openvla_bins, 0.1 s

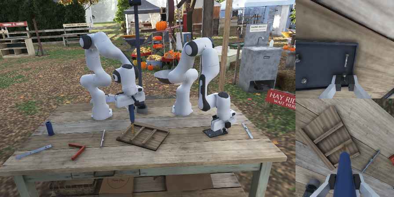R -108 64 1309, 6 93 37, -86 24 -46, 32. L 547 226 1432, 17 89 41, 91 -30 29, 13. Camera 798, -5 -92 -38

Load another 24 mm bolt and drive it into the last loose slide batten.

128 128 128 128 128 128 1 128 128 128 128 128 128 34
